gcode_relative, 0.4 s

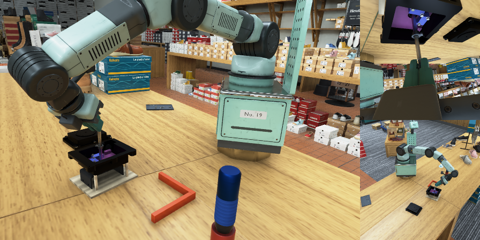R 394 327 168, -1 -74 -67, 100 -1 0, 5. Camera 81 870 389, 17 -93 -32, -98 -19 4

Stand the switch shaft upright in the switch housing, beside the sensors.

G91 G1 X-0.9 Y2.3 Z-0.5 A0.0 B0.0 C0.0 S0.0
